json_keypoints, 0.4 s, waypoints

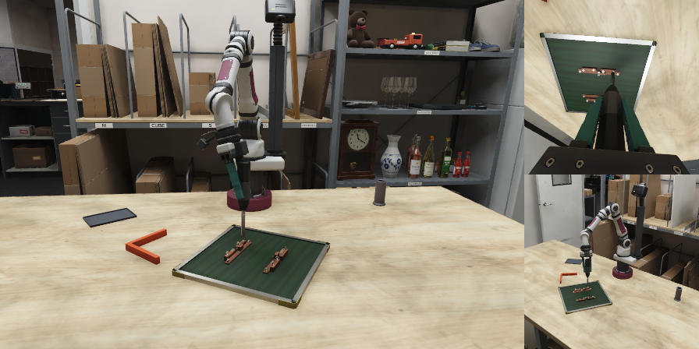R 362 -53 924, 17 25 -95, -84 54 -1, 33. Camera 1264 -126 1212, -96 13 -25, 13 99 2
{"arm": {"points": [342.0, -82.4, 1038.4, 384.2, -66.9, 924.1, 339.9, -38.5, 923.7]}}

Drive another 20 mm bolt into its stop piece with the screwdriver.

{"arm": {"points": [342.8, -82.6, 1032.1, 371.0, -58.0, 917.6, 353.0, -46.5, 917.6]}}
